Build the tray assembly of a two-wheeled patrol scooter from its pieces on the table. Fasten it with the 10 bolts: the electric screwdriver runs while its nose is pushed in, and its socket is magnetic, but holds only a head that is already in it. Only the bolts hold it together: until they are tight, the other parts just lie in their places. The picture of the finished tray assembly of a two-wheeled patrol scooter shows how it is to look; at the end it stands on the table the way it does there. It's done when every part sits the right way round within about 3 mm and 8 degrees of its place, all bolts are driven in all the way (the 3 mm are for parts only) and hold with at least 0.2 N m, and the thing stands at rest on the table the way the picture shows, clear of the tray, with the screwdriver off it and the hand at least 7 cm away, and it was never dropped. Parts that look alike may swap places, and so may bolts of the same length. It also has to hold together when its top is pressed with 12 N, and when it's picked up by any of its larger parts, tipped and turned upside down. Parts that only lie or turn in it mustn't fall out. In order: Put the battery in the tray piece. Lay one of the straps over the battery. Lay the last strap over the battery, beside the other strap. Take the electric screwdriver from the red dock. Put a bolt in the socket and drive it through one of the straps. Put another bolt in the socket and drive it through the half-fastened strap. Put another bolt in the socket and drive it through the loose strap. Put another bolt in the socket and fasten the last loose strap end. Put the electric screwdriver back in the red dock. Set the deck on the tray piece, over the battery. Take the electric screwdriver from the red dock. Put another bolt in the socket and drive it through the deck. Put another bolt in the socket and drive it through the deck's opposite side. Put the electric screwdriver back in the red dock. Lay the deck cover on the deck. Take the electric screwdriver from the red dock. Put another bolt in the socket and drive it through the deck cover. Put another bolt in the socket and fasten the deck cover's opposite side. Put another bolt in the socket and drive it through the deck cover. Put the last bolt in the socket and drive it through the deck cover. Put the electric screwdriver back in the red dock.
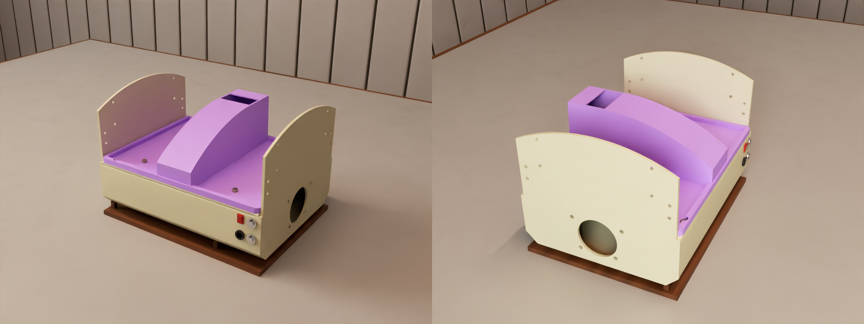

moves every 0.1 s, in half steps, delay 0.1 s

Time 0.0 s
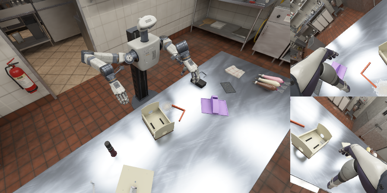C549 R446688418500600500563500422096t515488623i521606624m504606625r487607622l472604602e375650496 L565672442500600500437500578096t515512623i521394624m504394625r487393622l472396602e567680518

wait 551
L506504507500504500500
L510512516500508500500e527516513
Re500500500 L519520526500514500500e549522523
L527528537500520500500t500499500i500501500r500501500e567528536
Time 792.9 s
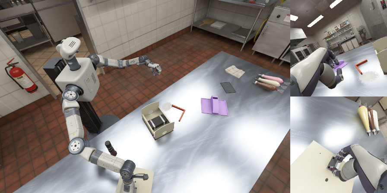C549 R461759285504598517479517404031t515524624i523570625m506570625r490540563l479539557e388699334 L515711498537575445436564543003t517466607i518440608m506457574r490460566l479461559e417726570

R500500500r500500497l500500498
Rr500500497l500500498
Rl500500498
Rr500501497l500501498
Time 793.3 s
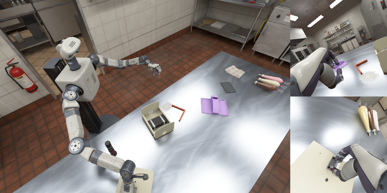C549 R461759285504598517479517404031t515524624i523570625m507570625r490540559l479539554e388699334 L515711498537575445436564543003t517466607i518440608m506457574r490460566l479461559e417726570

Rl500501498
hold
Rr500501499l500501499
hold
Rr500501499l500501499
Rr500501499
hold
Rr499502499
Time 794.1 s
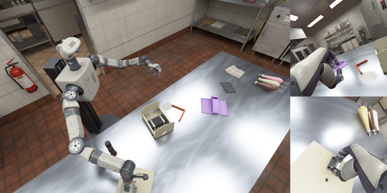C549 R461759285504598517479517404031t515524624i523570625m507570625r489543556l478542551e388699334 L515711498537575445436564543003t517466607i518440608m506457574r490460566l479461559e417726570

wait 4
R500498500
R500494500499500502500
R500484500
R500472500
R502454501503498499500
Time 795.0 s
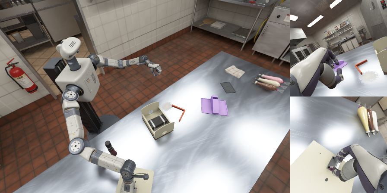C549 R461757285503599516479516404031t516524624i524570625m507570625r489543556l478542551e388698333 L515711498537575445436564543003t517466607i518440608m506457574r490460566l479461559e417726570

R504436506503494499500t505544480
R508422517504488497500
R512416526505480498500t505544479
R516410532505472498500
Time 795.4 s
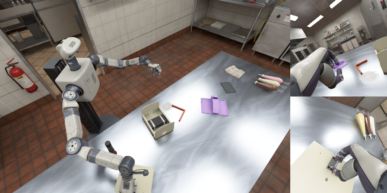C549 R463745287502598517485518403031t516523624i524570625m507570625r489543556l478542551e386695332 L515711498537575445436564543003t517466607i518440608m506457574r490460566l479461559e417726570

R521408536506466496500
R519412544506460496500
R521418554507458494500m499479491
R524430562509458495500
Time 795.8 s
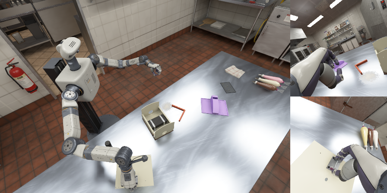C549 R468725297499598521516521403031t516523624i523570625m507570625r489543556l478542551e384689330 L515711498537575445436564543003t517466607i518440608m506457574r490460566l479461559e417726570

R529442569508456497500e507484499
R538458580506456496500t504544479
R542472584506458496500
R547482593508458497500
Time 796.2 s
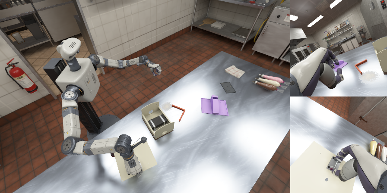C549 R475716314494597523547523415031t516523624i524570625m507570625r489543556l478542551e387688330 L515711498537575445436564543003t517466607i518440608m506457574r490460566l479461559e417727570

R550486596508458497500
R550482596508456497500
R547478593506458496500
R545480592506458496500
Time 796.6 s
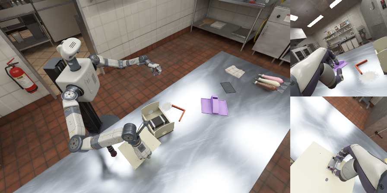C549 R485714332489596524569525432031t516523624i524570625m507570625r489543556l478542551e393689333 L515711498537575445436564543003t517466607i518440608m506457574r490460566l479461559e417727570

R545482592508456497500e544498525
R544484589508458497500
R545484592506458496500
R543484596506458496500m498478491
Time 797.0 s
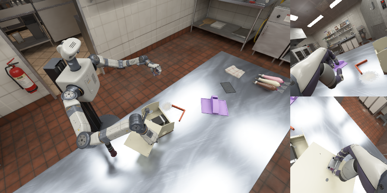C549 R496711354484596523590524463031t515523624i524569625m507570625r489543556l478542551e405690340 L515711498537575445436564543003t517466607i518440608m506457574r490460566l479461559e418727570

R539482596506458496500
R538482597507456499500
R540484594505458498500
R543484596506458496500
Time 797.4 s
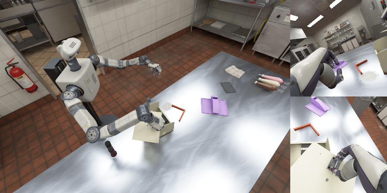C549 R503708373480596521597523491031t515523624i523569625m506570625r489543556l478542551e414690347 L515711498537575445436564543003t517466607i518440608m506457574r490460566l479461559e418727570

R543484596505458498500
R544482594505458498500e556474568
R544484589505458498500
R539490582505462498500
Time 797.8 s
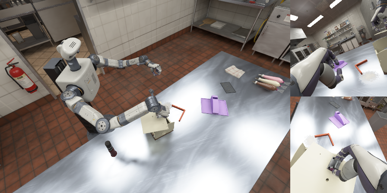C549 R513706393476596517595519523031t515523624i523569625m506570625r489543556l478542551e426687361 L515711498537575445436564543003t517466607i518440608m506457574r490460566l479461559e417727570

R530498574504468497500
R522508557503476499500t506544479
R515514538503484499500
R509518522500490500500
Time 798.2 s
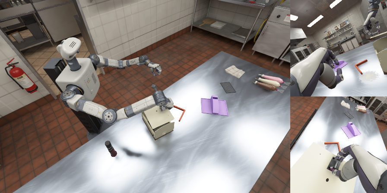C549 R520707407475596515588517544031t515523624i523569625m506570625r489543556l478542551e434683375 L515711498537575445436564543003t517466607i518440608m506457574r490460566l479461559e417727570

R504520511
R500516504
R498510504
R497502501
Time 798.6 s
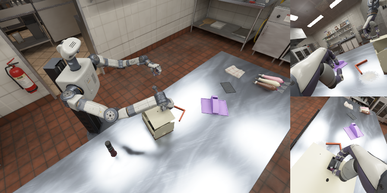C549 R521712409475596514587516546031t515523624i523569625m506570625r489543556l478542551e435685378 L515711498537575445436564543003t517466607i518440608m506457574r490460566l479461559e417727570

hold
hold
R499496502498500504500
hold
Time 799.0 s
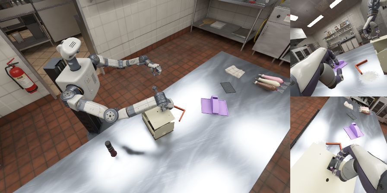C549 R521712409475596514587516546031t515523624i523569625m506570625r489543556l478542551e435686377 L515711498537575445436564543003t517466607i518440608m506457574r490460566l479461559e417727570

R497494501
hold
R498494499
Rt507544479
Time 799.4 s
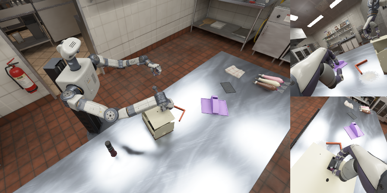C549 R521712409474596513587517546031t515523624i523569625m506570625r489543556l478542551e435685378 L515711498537575445436564543003t517466607i518440608m506457574r490460566l479461559e417727570

hold
hold
hold
Rm499479492
hold
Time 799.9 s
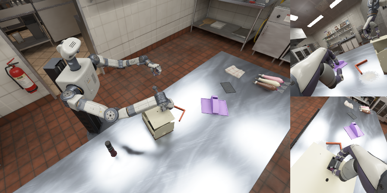C549 R521712409474596513587517546031t515523624i523569625m506570625r489543556l478542551e436685378 L515711498537575445436564543003t517466607i518440608m506457574r490460566l479461559e417727570

hold
hold
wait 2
Rt505545479
hold
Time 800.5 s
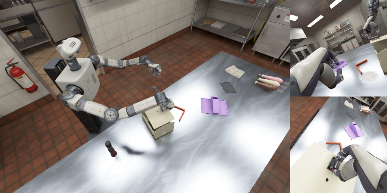C549 R521712409474596513587517546031t515523624i523569625m504569625r489543556l478542551e436685378 L515711498537575445436564543003t517466607i518440608m506457574r490460566l479461559e417727570

hold
Rm501479492
hold
hold
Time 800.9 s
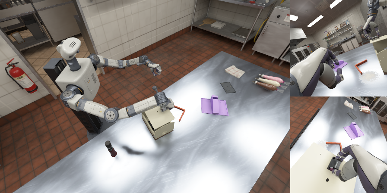C549 R521712409474596513587517546031t514523624i523569625m505570625r489543556l478542551e436685378 L515711498537575445436564543003t517466607i518440608m506457574r490460566l479461559e417727570

hold
Rm499478491
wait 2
Rt507545479
hold
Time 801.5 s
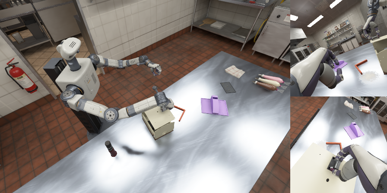C549 R521712409474596513587517546031t514523624i523569625m506570625r489543556l478542551e436685378 L515711498537575445436564543003t517466607i518440608m506457574r490460566l479461559e417727570

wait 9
Rt508545478
hold
hold
hold
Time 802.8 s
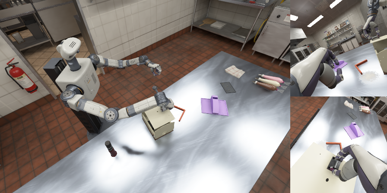C549 R521712409474596513587517546031t516523624i523569625m506570625r489543556l478542551e436685378 L515711498537575445436564543003t517466607i518440608m506457574r490460566l479461559e417727570

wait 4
Rt506545479m499479492
hold
hold
hold
